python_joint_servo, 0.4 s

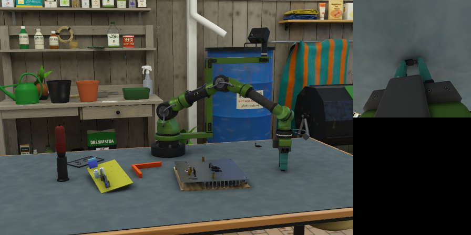R joints -56 59 -14 59 -7 74 131, 373 427 18, 0 0 -100, -94 33 0, 33. Camera 1863 -316 510, -97 19 -17, 19 98 -1
arm.servo_j([-0.973, 1.033, -0.245, 1.033, -0.126, 1.296, 2.282])
arm.gripper.move(0.033)

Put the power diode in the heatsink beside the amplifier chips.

arm.servo_j([-0.955, 1.032, -0.208, 1.033, -0.158, 1.287, 2.302])
arm.gripper.move(0.043)
